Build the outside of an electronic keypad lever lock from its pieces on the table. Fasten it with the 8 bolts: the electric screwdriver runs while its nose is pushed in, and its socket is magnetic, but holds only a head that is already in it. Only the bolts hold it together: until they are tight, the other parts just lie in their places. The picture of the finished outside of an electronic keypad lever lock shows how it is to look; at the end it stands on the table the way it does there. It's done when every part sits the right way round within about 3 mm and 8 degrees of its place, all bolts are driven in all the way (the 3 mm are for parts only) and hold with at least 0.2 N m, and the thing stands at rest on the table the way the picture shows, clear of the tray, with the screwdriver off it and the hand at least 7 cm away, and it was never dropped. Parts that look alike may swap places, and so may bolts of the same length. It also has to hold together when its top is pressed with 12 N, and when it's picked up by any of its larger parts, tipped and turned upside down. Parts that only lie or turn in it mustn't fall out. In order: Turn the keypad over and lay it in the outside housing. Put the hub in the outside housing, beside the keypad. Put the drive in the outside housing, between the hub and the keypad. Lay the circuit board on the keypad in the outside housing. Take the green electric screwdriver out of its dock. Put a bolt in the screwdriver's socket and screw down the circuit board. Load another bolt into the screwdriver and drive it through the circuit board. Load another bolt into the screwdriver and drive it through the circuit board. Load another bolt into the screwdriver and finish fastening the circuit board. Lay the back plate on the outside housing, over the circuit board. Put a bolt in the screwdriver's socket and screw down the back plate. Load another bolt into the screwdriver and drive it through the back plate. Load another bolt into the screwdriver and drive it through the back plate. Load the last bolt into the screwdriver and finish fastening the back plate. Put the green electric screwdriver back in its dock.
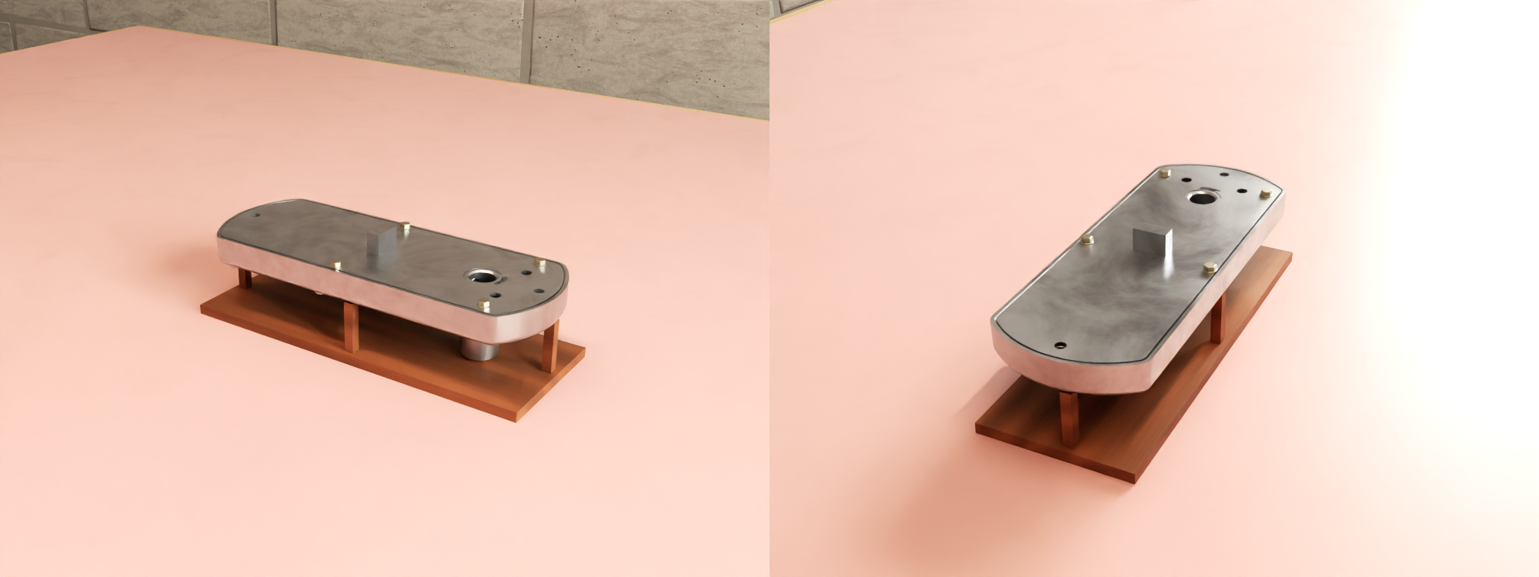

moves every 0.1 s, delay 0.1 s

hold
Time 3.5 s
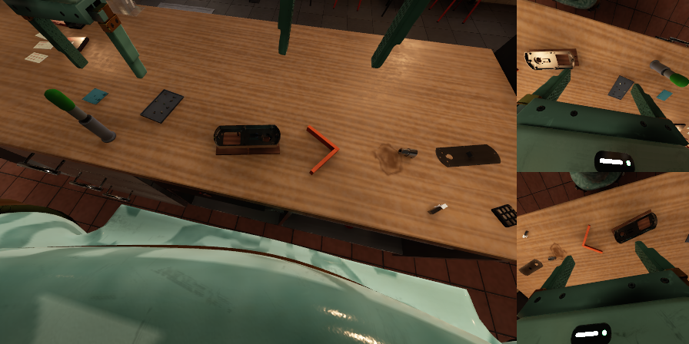C565 R523536309500600500403500522110e587488276 L434552326500600500402500522110e376524290

R500500499 L500500499
hold
hold
hold
L500499500
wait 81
R500499500500500501500
R499500500500500502500
R497501500499499504500
R495502501499499506500
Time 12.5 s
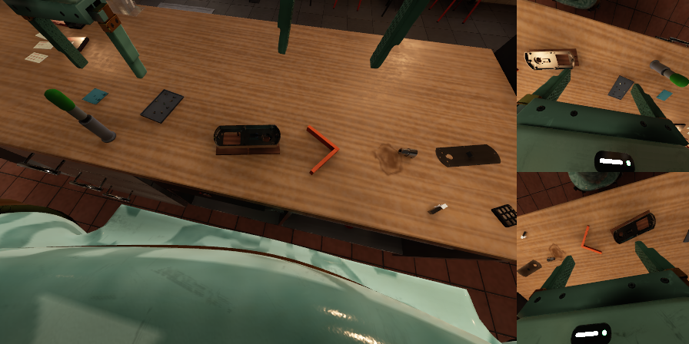C565 R523537309498600499402498522110e588489277 L434552326500600500402500522110e376524290

R495502502499500509500
R494502502498500511500
R493502502497499513500
R492502503497500515500
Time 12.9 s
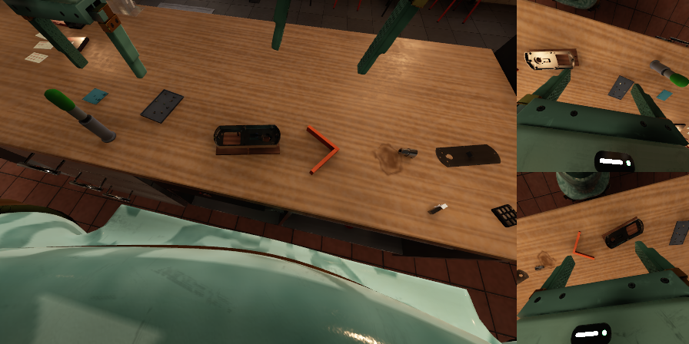C565 R521538310486599497403487522110e592494278 L434552326500600500402500522110e376524290

R492501504498501516500
R493499506498502518500
R493497507497503521500
R495496509497504522500
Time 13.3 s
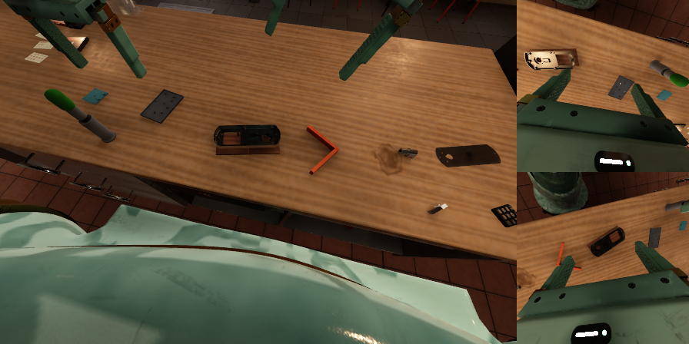C565 R517538313458591493411461524110e599504280 L434552326500600500402500522110e376524290

R498494511497506523500e521531495
R501492513496508525500
R506491516496510526500
R513491520497512526500
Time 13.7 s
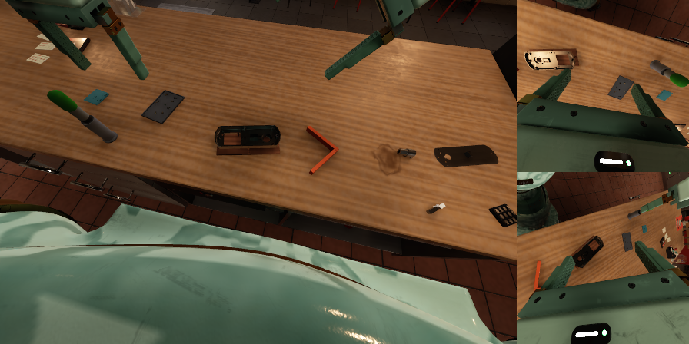C565 R516536318432573494430437533110e608519279 L434553326500600500402500522110e376525290

R519490523497515526500
R527490525496517527500
R536492527496520526500
R545495530496523525500
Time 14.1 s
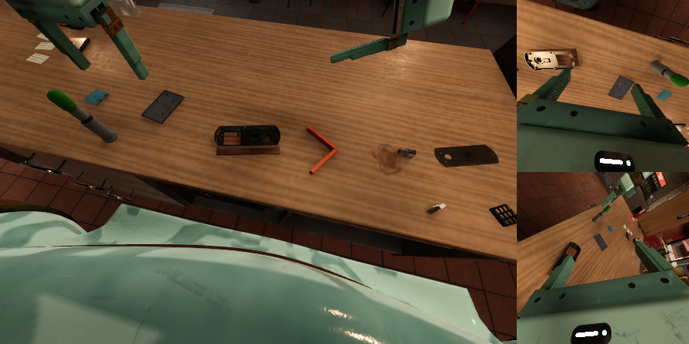C565 R525532328409540509469418549110e617536271 L434553326500600500402500522110e376525290

R555498530495524525500
R564502528495526523500
R573507525495529521500
R581511520495531519500
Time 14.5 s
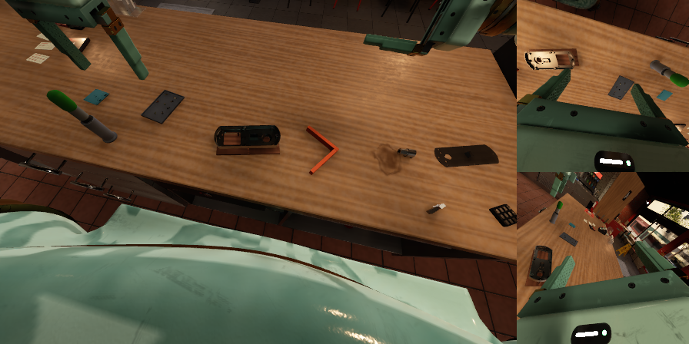C565 R553532343412504547526422556110e626550255 L434553326500600500402500522110e376525290

R586514514495531517500
R590517508495532514500
R592518501495533511500
R593517493495533509500
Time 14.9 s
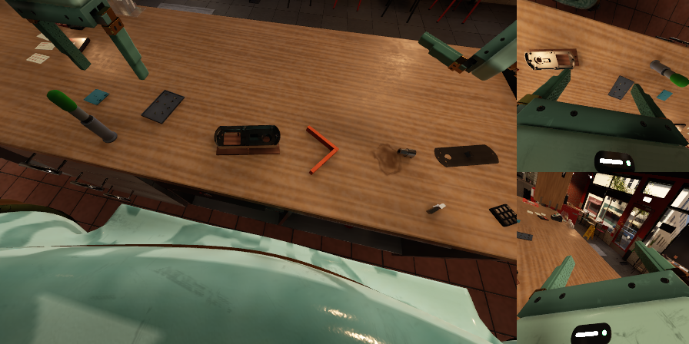C565 R592539348445492583567437539110e632556235 L434553326500600500402500522110e376525290

R590514486495533506500
R584511482496532503500
R578507479496530501500
R570502477496528499500e505465477
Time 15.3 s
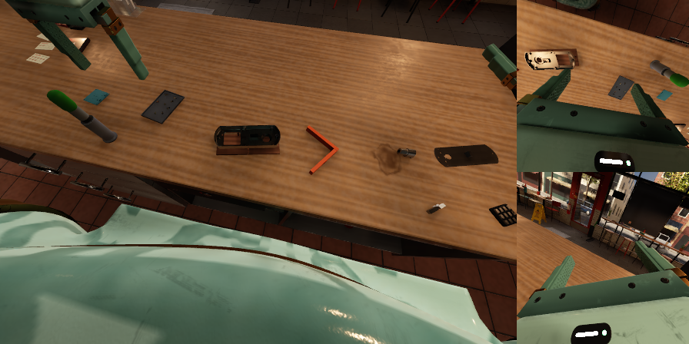C565 R630545342491496599583445505110e635550217 L434553326500600500402500522110e376525290

R560496478496527497500e503462484
R549493482496525498500e501461493
R543488483499525504500e500464499
R538494486503524517500
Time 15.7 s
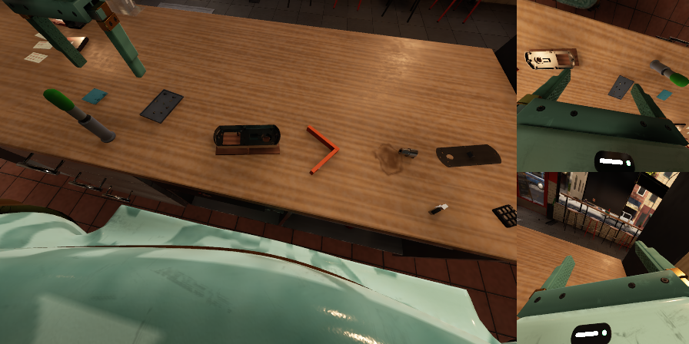C565 R656541333529501596579443476110e636532209 L434551325500600500402500522110e376523290

R535501487507522531500
R533511483510520540500e500510498
R530519480511518543500e500521496
R525526481510517542500e499527497 Le500502501
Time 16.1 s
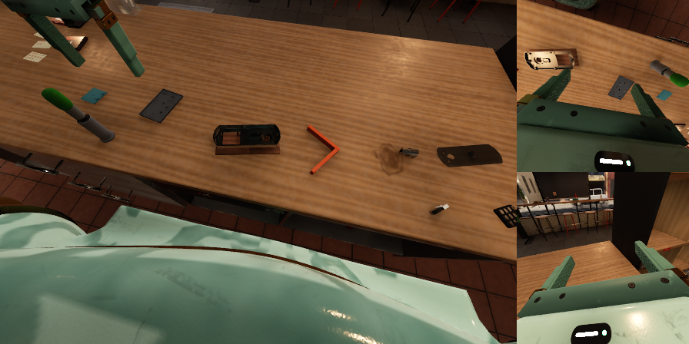C565 R671543327555513583584489446110e636530209 L434552325500600500402500522110e376523289

R517533484507516539500e499528501
R507539490502513537500e499526506
R496541496498510534500
R485538501495506532500
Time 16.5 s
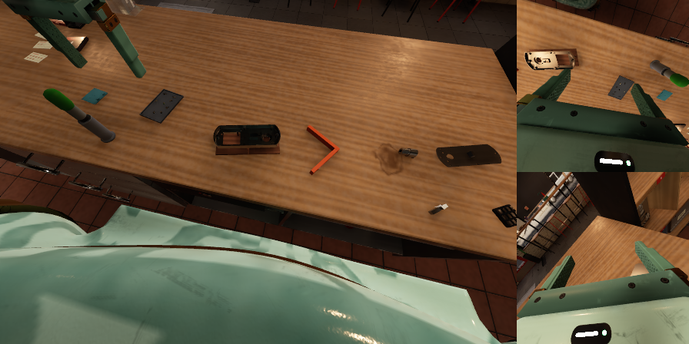C565 R677557321557537573565534432110e636542209 L434552325500600500402500522110e376524290

R475534505493502530500
R468529507492498528500
R467522506490496525500e498507519
R472515499488496522500
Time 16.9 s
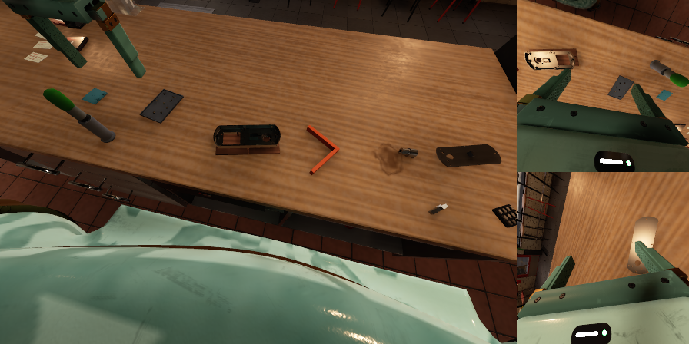C565 R666574323532569565539552424110e635550217 L434552325500600500402500522110e376524290

R483510488485497517500e501495515
R496507477483497513500 L500500499
R507502469482499509500
R514499463483500506500
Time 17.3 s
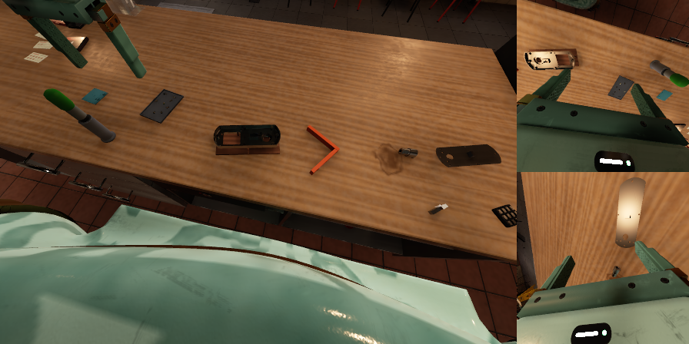C565 R660578317511588547531542415110e635549223 L434552325500600500402500522110e376524290

R518497460484501504500
R520496460485501503500
R520494460486501503500e502486495
R518494461488501502500
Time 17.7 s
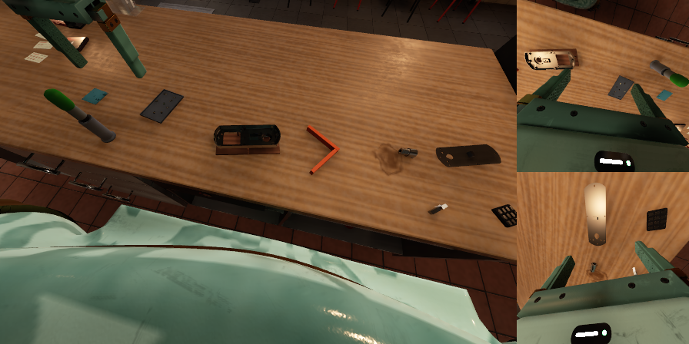C565 R668577300505597525529523407110e636544223 L434552325500600500402500522110e376524290

R517493463489501502500
R514493467490501502500
R513494471492501501500
R511494474493500501500
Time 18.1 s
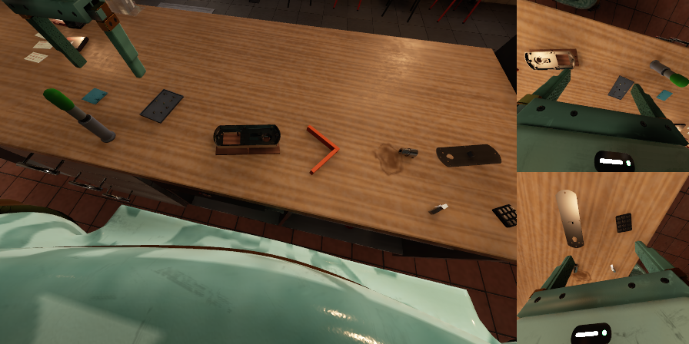C565 R674574287502599512527511404110e637539221 L434552325500600500402500522110e376524290

R509495477494500501500
R507496481496500501500
R505496485497500501500
R503497489497500501500
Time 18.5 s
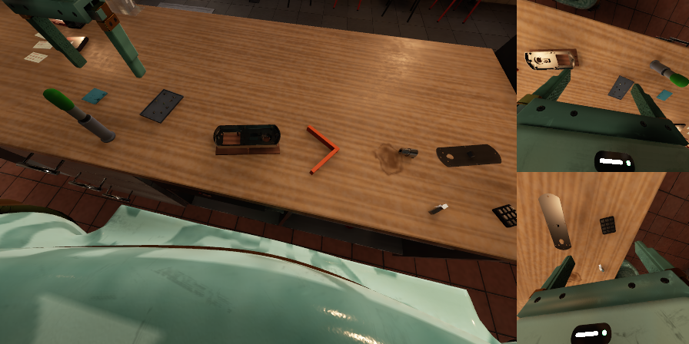C565 R678572276501600503527503404110e637537219 L434552325500600500402500522110e376524290

R502498493
hold
hold
hold
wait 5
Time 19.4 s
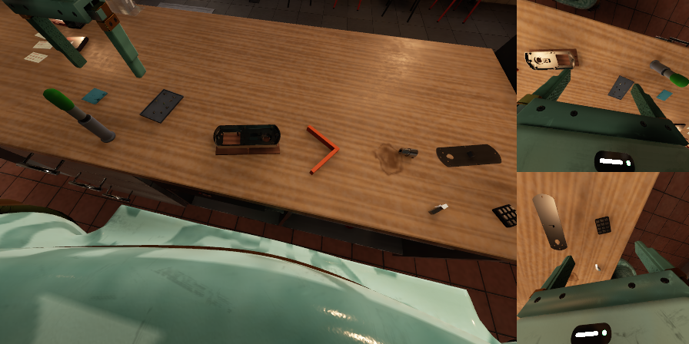C565 R679571274500600501527501404110e637537218 L434552325500600500402500522110e376524290

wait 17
R500500499
R500502499
R500506500
R500512500
R500518500
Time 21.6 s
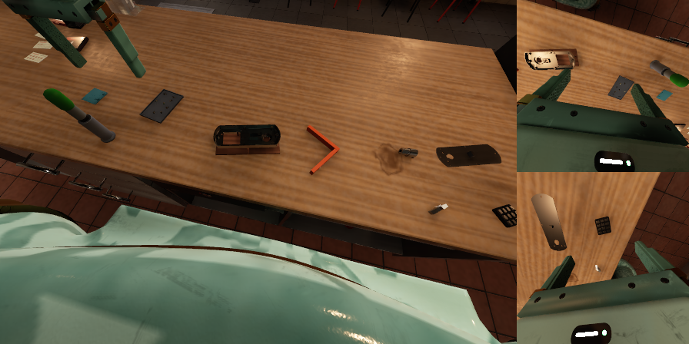C565 R679573274500600501527501404110e637537218 L434552325500600500402500522110e376524290

R500524499
R500529499500500500495
R500532499
R500533500500500499490
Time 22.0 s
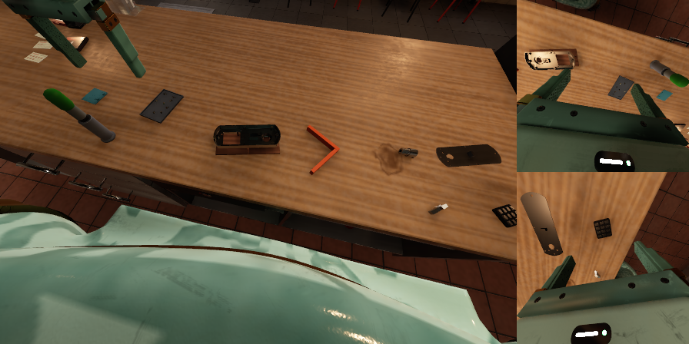C565 R679585274500600500527500404105e637538216 L434552325500600500402500522110e376524290

R500533500
R500533500500500500494
R500533499
R500532500500500500493
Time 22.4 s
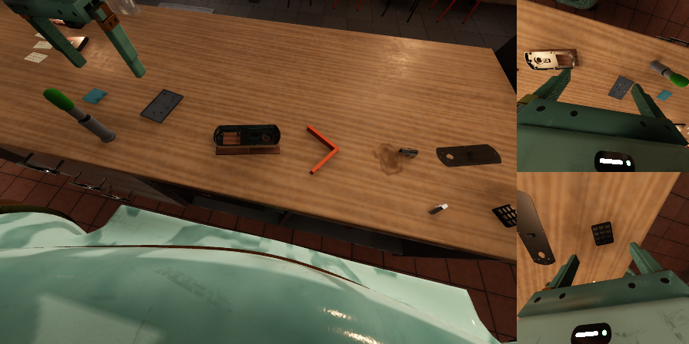C565 R679600274500600500527500404092e636541215 L434552325500600500402500522110e376524290

R501528499
R500525500501500499493
R500520499
R500513499500500500493
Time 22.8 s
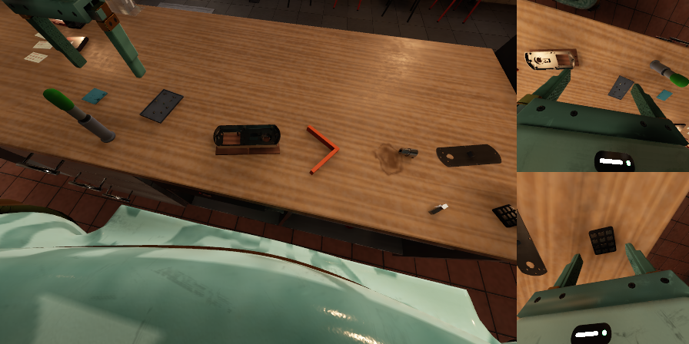C565 R679613274500600500527500404078e636545217 L434552325500600500402500522110e376524290

R499507499
R499502500
R500500500
hold
hold
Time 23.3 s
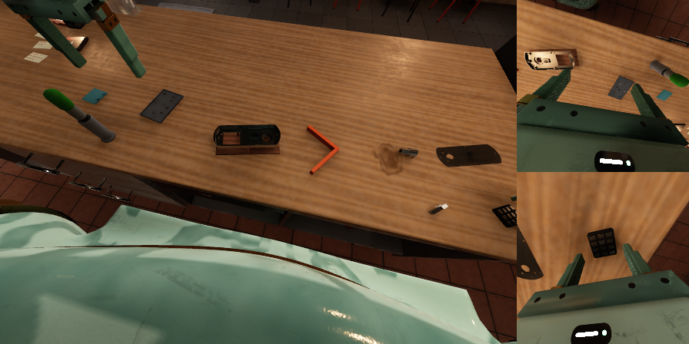C565 R679616273500600500527500404071e636547217 L434552325500600500402500522110e376524290

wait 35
R500503499
R500508499500501500500
R500515500
R501519500500500500503
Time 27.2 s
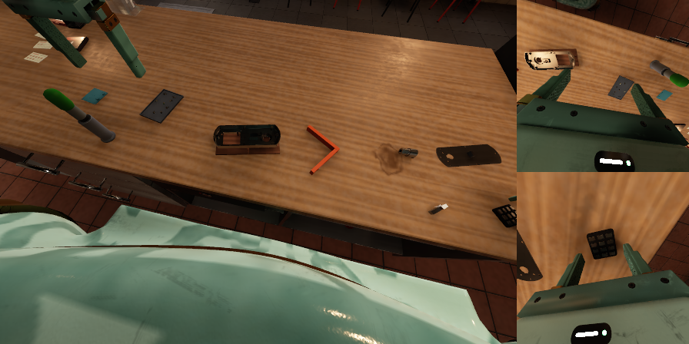C565 R679617273500600500527500404071e635548218 L434552325500600500402500522110e376524290

R501516499
R500512499500500499495
R499507500
R499503500
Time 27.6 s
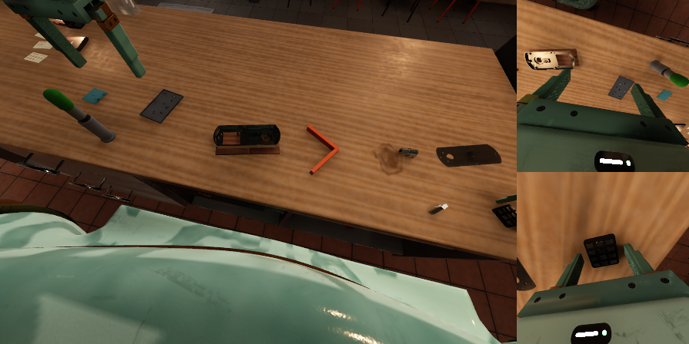C565 R680625273500600500527500404069e635551219 L434552325500600500402500522110e376524290

hold
hold
R500499500501500500460
R500499500501500500460
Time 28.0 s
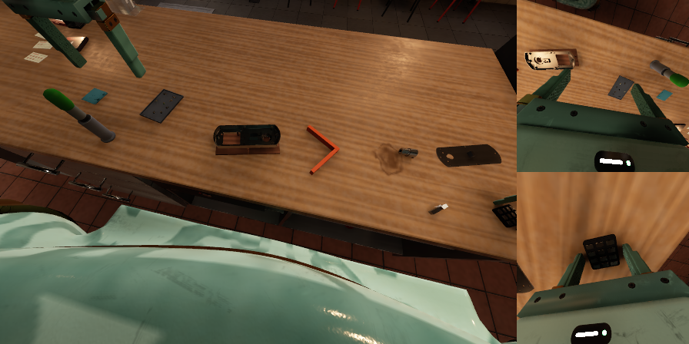C565 R679626273501600500527500404069e635552219 L434552325500600500402500522110e376524290

R500500500500500500490
R500500500500500500490
R500500500500500500490
hold
hold
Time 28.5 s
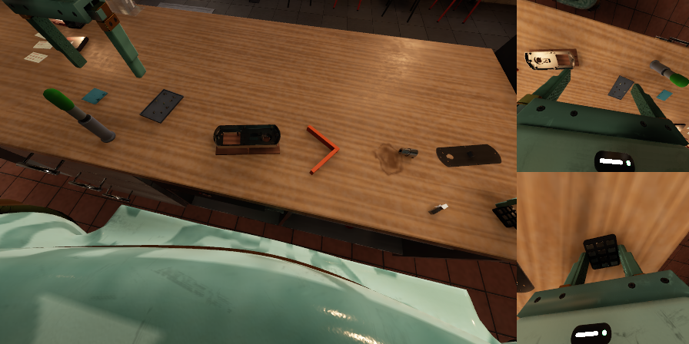C565 R680626273501600500527500404053e635552219 L434552325500600500402500522110e376524290

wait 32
R500497500 L502500500500500499500
R499493500 L504501501501501498500
R498485500 L509502502501503495500
R497478501 L514502504501504493500
R494470503500500501500 L520504506502504490500
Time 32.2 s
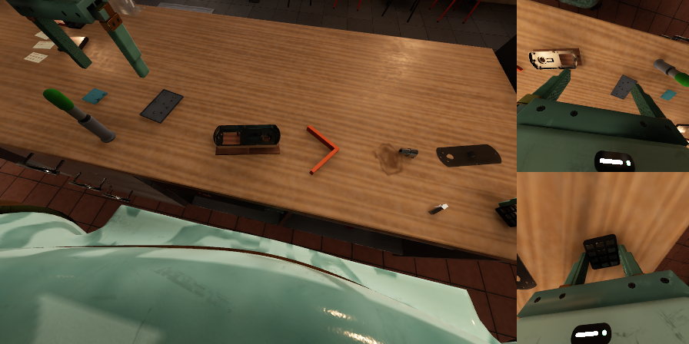C565 R679622274501600501527500404053e635550218 L436552326504600501403504524110e376525290

R490465504500500502500 L525505507503506487500
R485465507501500503500 L527506507503507486500
R478469510503499506500 L528506508503507485495
R469476515504498509500 L529505509504507484500
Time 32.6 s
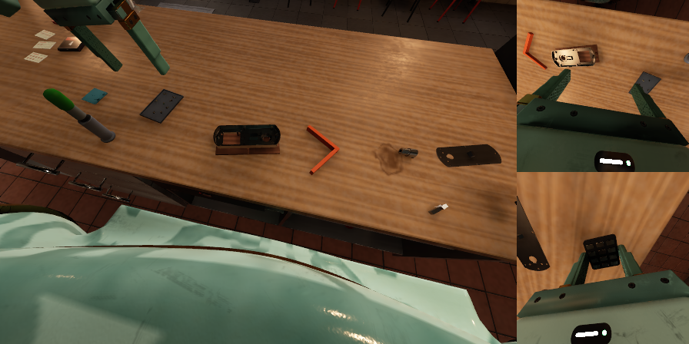C565 R675608276499600501527502404053e636543215 L446555329521598503407519532110e377529292

R461482519506498511500 L529504508504507484497
R456486521507498512500 L528504508503507485500
R453488522507497514500 L529505508503507485500
R451489523507497515500 L529505508504507485500
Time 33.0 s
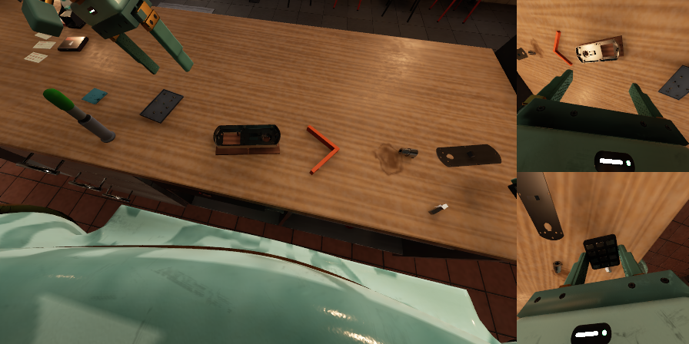C565 R659600284484598509528514405053e636540213 L459557333543590504418538543103e378534294

R451488524507497514500 L529504507504506485495
R452488524507497514500e500502505 L528504507503506485500
R451488524508497514500 L528504507503507484497
R451488525508497515500 L528503508503507484500
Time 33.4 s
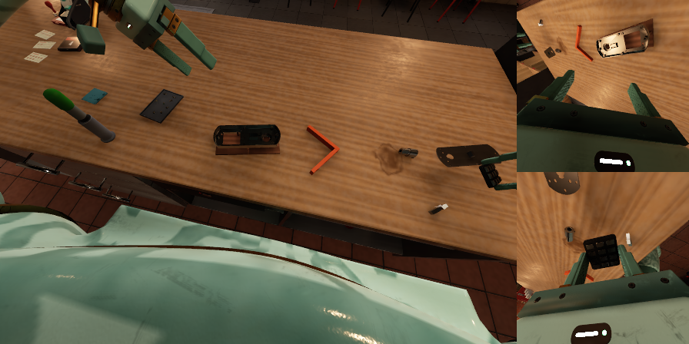C565 R637595294464592518528529409053e636541215 L472559336562578502433552553098e381540297

R451488524507497515500 L528503507503507485500
R451487524508497514500 L528503507503507485500
R451487523508497514500 L527503507503507485495
R452488523507498514500 L527503506503506484500
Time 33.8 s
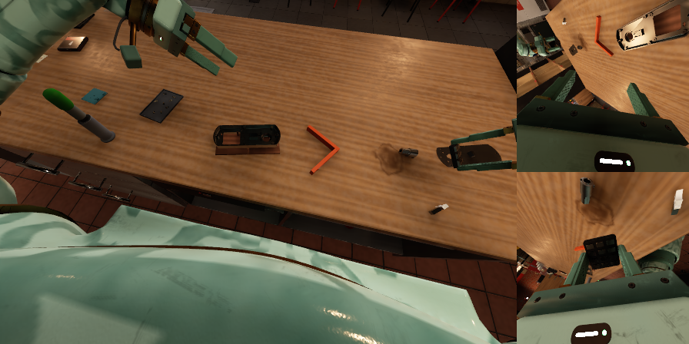C565 R619590303447581524525543413053e636545219 L483560339577564498450561561095e385548300

R453487523507498514500 L527503506503506484500
R453486523508497514500 L527503506504507485500
R453486523508497514500 L527503506504507485495
R453486523508498514500 L526503506503506485500
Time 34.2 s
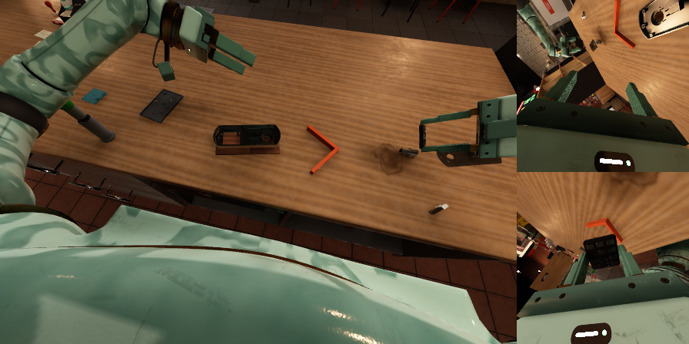C565 R595584315429563530518558420053e634553226 L496562343590542490476568569090e393558303

R453486522508498514500 L526502506502506485497
R454486522508497514500 L526503506503507486500
R454486523507497514500 L527504506503507486500e533520504
R453485523507498514500 L526503506503506486500
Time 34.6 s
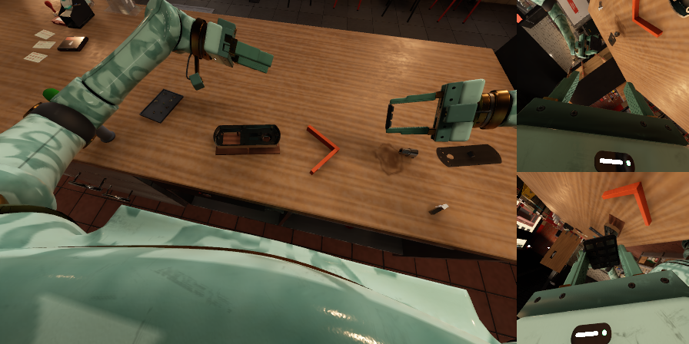C565 R574579324416544533508569428053e629563235 L508564346596522481499567574082e406569306

R454485522508498514500 L524502504503506486495
R454486521508498514500 L524502502502505488500
R456486521507498513500 L523501501502504491497e533514500
R461488518506498512500 L521500499501502494500
